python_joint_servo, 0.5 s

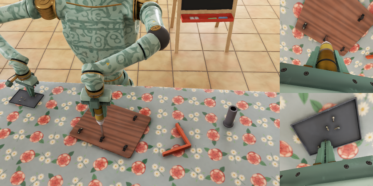R joints 76 80 -99 130 87 -81 -81, 332 -341 15, 0 0 -100, -34 -94 0, 2. L joints 110 16 -104 75 131 -96 86, 576 79 176, 1 0 -100, 0 100 0, 37. Torso joints 262. Base. Camera 1279 308 1012, -70 -6 -71, -8 100 -1
right.servo_j([1.328, 1.391, -1.723, 2.274, 1.516, -1.420, -1.413])
right.gripper.move(0.002)
left.servo_j([1.921, 0.283, -1.821, 1.305, 2.280, -1.684, 1.497])
left.gripper.move(0.037)
torso.move(0.262)
base.move(0.000, 0.000, 0.000)

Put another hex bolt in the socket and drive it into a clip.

right.servo_j([1.327, 1.391, -1.724, 2.274, 1.515, -1.418, -1.414])
right.gripper.move(0.000)
left.servo_j([1.917, 0.285, -1.821, 1.305, 2.274, -1.681, 1.495])
left.gripper.move(0.027)
